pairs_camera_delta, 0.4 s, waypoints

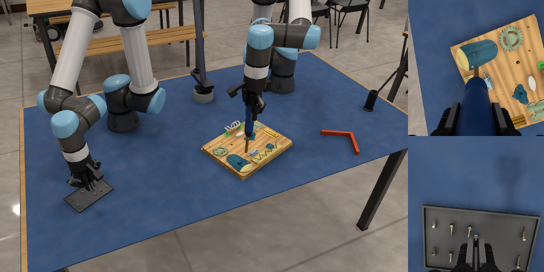R -395 168 1162, 3 75 66, -58 55 -60, 2. L 164 -83 1171, -1 78 63, -36 -59 72, 32. Camera 925, 1 -78 -63

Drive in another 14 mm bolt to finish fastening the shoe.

R: position x=+77 y=-43 z=+35 rotation rx=+0.8 ry=+0.4 rz=-25.6 grip=-2 | L: position x=-123 y=-67 z=+3 rotation rx=+0.1 ry=+0.1 rz=-0.1 grip=-32
